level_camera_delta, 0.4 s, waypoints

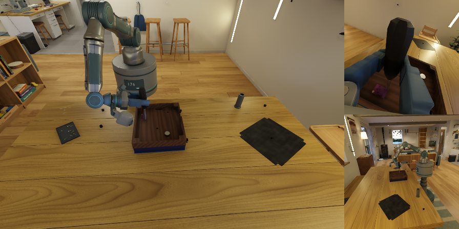R -122 510 667, 91 28 32, 32 3 -95, 31. Base. Camera 1467, 1 67 75, 100 -2 0

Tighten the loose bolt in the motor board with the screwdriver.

R500502500500500500469
